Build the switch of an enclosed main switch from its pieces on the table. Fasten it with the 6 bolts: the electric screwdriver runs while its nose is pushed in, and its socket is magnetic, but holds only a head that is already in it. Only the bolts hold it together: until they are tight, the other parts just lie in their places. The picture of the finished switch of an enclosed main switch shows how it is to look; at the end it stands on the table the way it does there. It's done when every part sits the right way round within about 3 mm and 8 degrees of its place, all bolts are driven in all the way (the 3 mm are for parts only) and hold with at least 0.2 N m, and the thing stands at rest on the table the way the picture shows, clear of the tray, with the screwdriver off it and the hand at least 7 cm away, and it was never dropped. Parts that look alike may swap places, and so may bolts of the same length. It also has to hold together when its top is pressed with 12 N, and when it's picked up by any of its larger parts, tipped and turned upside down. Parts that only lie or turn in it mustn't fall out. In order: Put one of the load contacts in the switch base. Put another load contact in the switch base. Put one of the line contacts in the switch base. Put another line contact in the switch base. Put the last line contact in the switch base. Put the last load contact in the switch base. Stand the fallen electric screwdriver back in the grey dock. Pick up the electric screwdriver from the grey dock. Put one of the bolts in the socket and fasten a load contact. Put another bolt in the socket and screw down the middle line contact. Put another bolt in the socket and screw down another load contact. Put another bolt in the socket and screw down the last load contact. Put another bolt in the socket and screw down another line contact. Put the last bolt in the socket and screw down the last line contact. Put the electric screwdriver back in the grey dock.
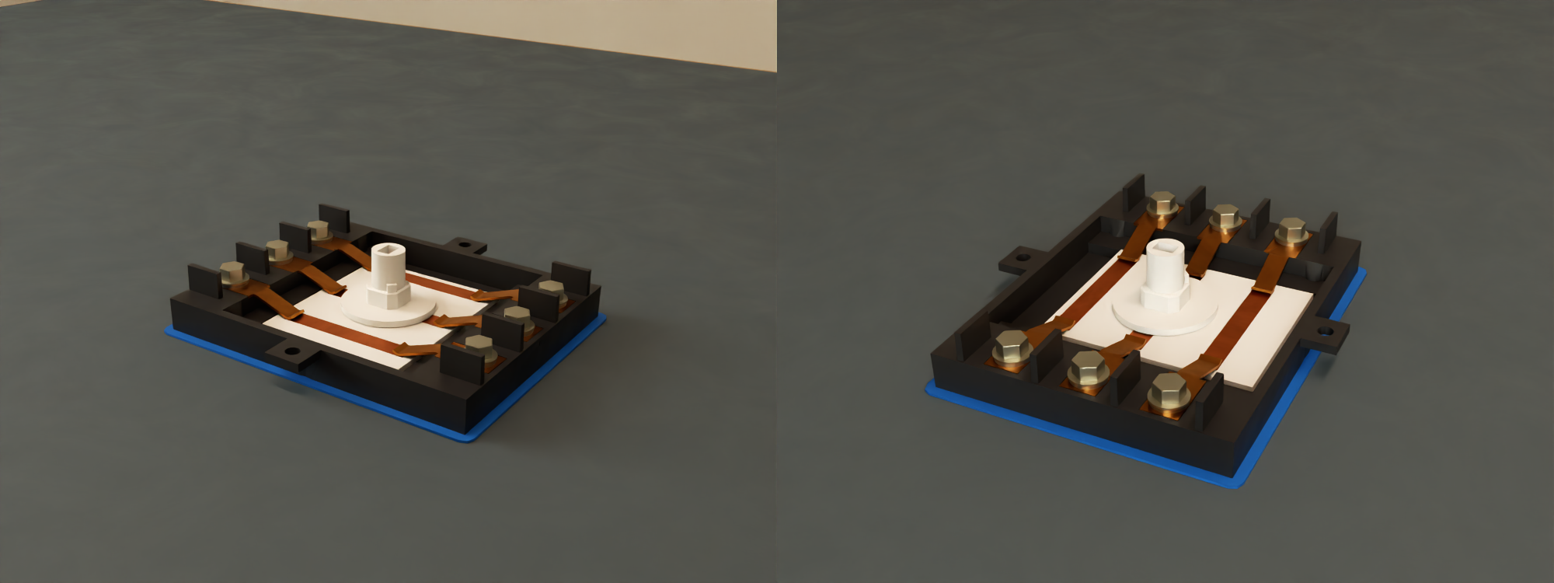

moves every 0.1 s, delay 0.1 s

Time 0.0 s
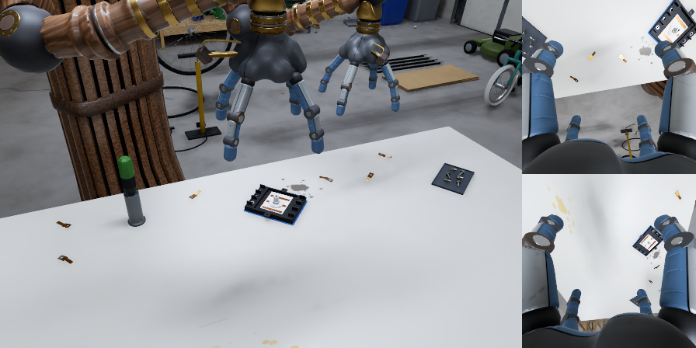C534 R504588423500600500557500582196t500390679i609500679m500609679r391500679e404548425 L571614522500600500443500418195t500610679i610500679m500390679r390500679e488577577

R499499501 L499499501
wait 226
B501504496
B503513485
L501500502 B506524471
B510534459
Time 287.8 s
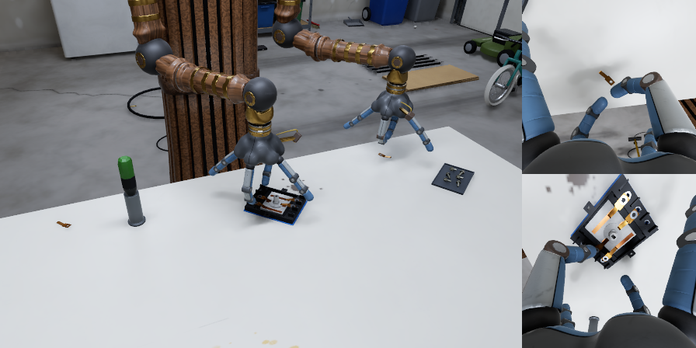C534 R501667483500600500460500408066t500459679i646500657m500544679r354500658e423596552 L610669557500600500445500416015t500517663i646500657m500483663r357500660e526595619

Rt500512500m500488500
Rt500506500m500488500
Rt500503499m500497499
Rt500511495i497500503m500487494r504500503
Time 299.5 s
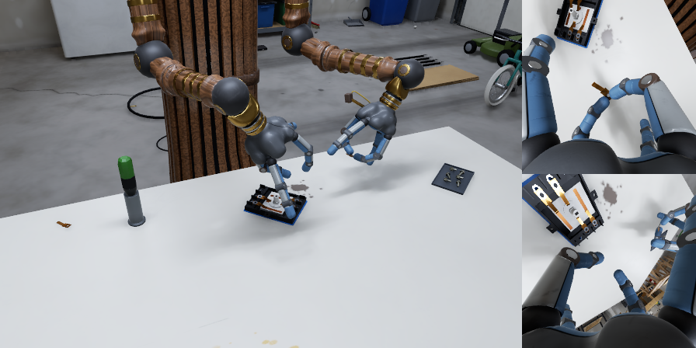C534 R526642475559578522581442491034t500474679i646500658m500527679r354500658e423595545 L569658510448583480452491587007t500514661i620500674m500487661r380500674e534596599

R511492525486479483500 L476495471475528502500
R513497523488484486500 L477496472475526501500
R515502521491488489500 L478497474476524501500
R515507516494492493500 L481499479479520501500
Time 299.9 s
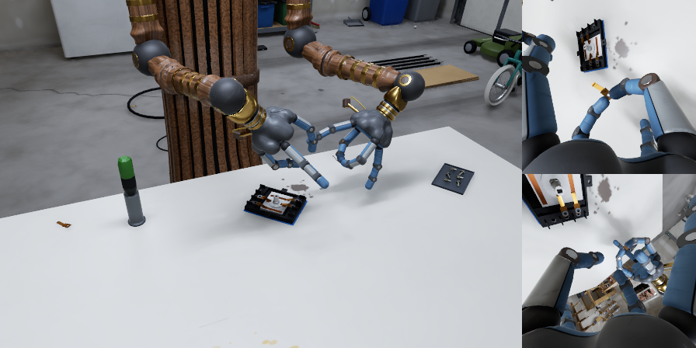C534 R532639485568568526563427526034t500474679i646500658m500527679r354500658e421596550 L558657497436573476493526596007t500514661i620500674m500487661r380500674e535596591

R514510511497497496500 L485500483482515501500
R512510507 L489500489487510500500
R509508505 L493498494492506500500
R505505503500500500500 L496498497496503500500
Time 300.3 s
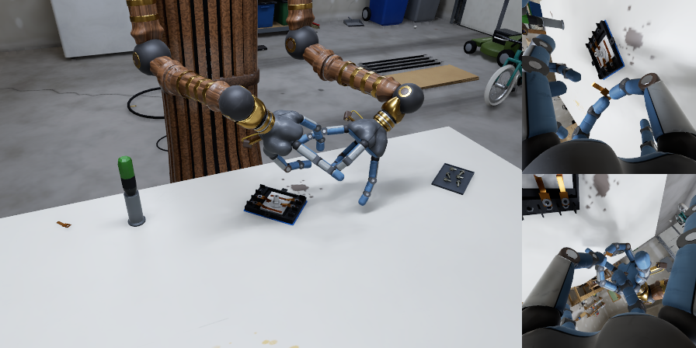C534 R539644489571565527557425533034t500474679i646500658m500527679r354500658e422596550 L552657490430566474513548587007t500514661i620500674m500487661r380500674e535595588

R501502502
hold
hold
hold
L499499501
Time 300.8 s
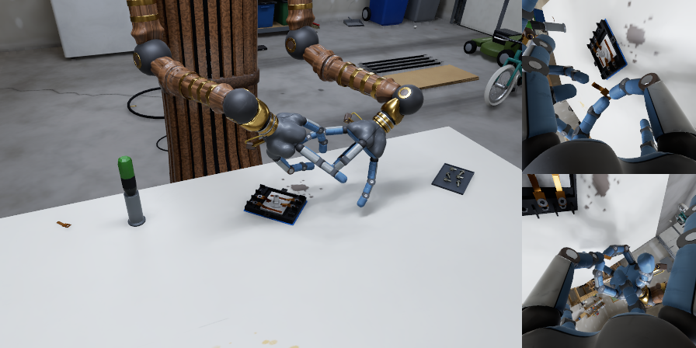C534 R540645490570566527557425533034t500474679i646500658m500527679r354500658e422596550 L551656489429565473514550585007t500514661i620500674m500487661r380500674e536595587

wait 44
R500500501
R501501501
R502501502
R503503503
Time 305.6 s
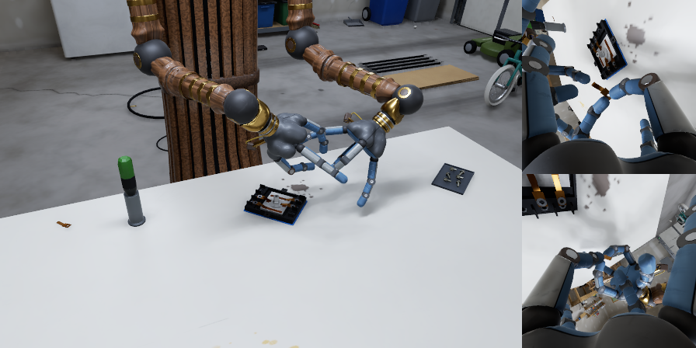C534 R540645490570566527557425533034t500474679i646500658m500527679r354500658e422596550 L551656489429565473514550586007t500514661i620500674m500487661r380500674e535595588

R505505504
R508507505
R508507505
R506505503
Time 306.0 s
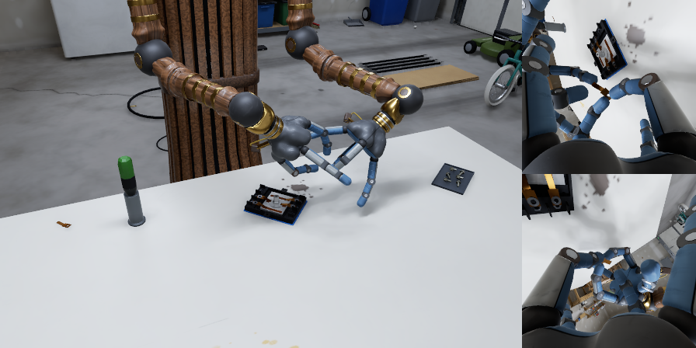C534 R544648492570566527557425533034t500474679i646500658m500527679r354500658e423596549 L551656489429565473514550586007t500514661i620500674m500487661r380500674e535595588

R504504502
R502503502
R501502501
hold
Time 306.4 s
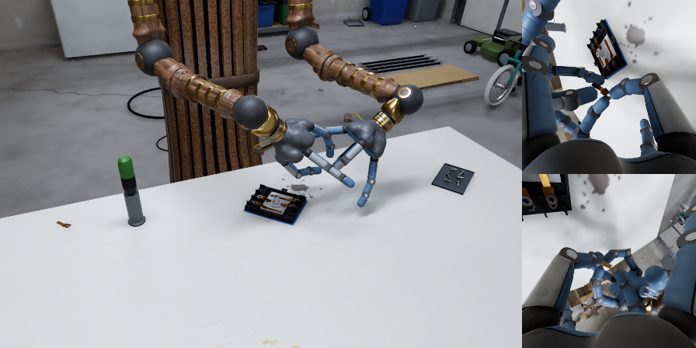C534 R546650492570566527557425533034t500474679i646500658m500527679r354500658e424595548 L551656489429565473514550586007t500514661i620500674m500487661r380500674e535595588

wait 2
Rt500505500m500496500
hold
Rm500495500
Rt500505500m500495500
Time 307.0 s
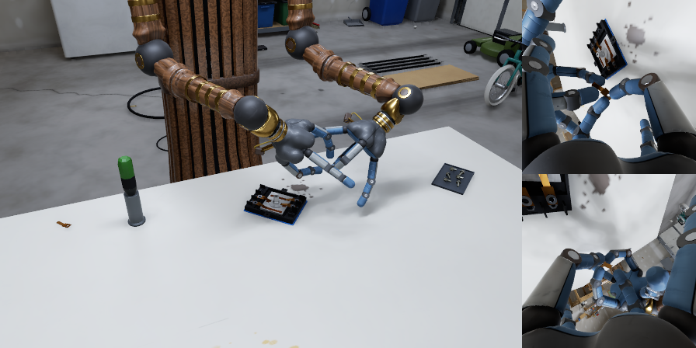C534 R546650492570566527557425533027t500478679i646500658m500524679r354500658e424595548 L551656489429565473514550586007t500514661i620500674m500487661r380500674e535595588

Rm500495500
Rt500505500m500495500
Rt500505500m500495500
Rt500505500m500495500
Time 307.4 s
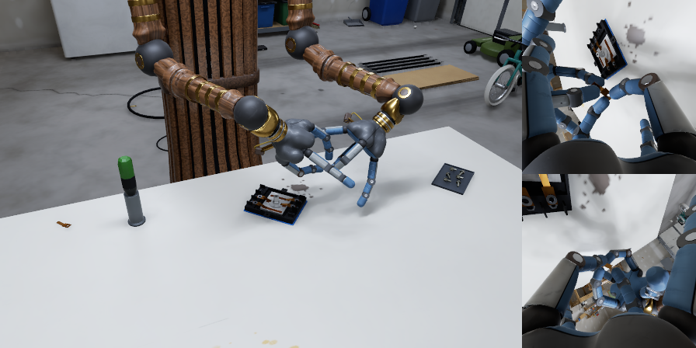C534 R546650492570566527557425533016t500483679i646500658m500519679r354500658e424595548 L551656489429565473514550586007t500514661i620500674m500487661r380500674e535595588

Rt500505500m500495500
Rt500505500m500494500
Rt500505500m500494500
Rt500505500m500494500
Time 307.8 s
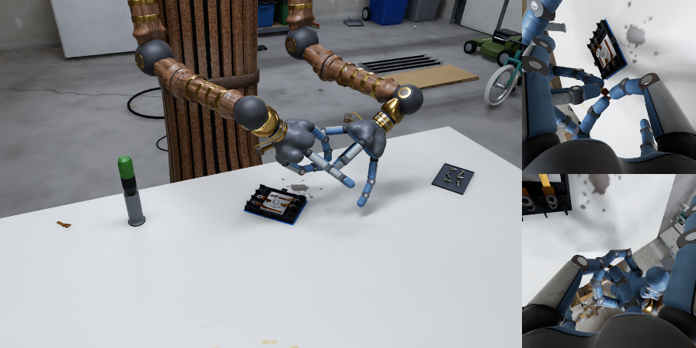C534 R546650492570566527557425533004t500489679i646500658m500513679r354500658e424595548 L551656489429565473514550586007t500514661i620500674m500487661r380500674e535595588

Rt500505500m500494499
Rt500503498i499500501m500495497r501500501
Rt500505496i496500504m500490493r504500503
R500500501t500507494i493500506m500487491r508500507
